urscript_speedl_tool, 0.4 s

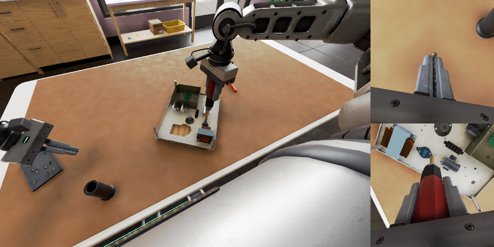R 96 310 354, 0 100 0, -50 1 86, 31. L -364 388 172, 53 84 11, -7 17 -98, 2. Base. Head -25 54. Camera 1249, 0 81 59, 100 0 0

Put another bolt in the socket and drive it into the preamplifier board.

speedl(in_tool([0.000, 0.000, 0.002, 0.00, 0.00, 0.00]), a=5) # right
rq_move(254) # right
speedl(in_tool([0.142, -0.069, 0.025, 0.44, 0.35, -1.00]), a=5) # left
rq_move(255) # left
set_base([0.000, 0.000, 0.000])
set_head([0.00, 0.00])
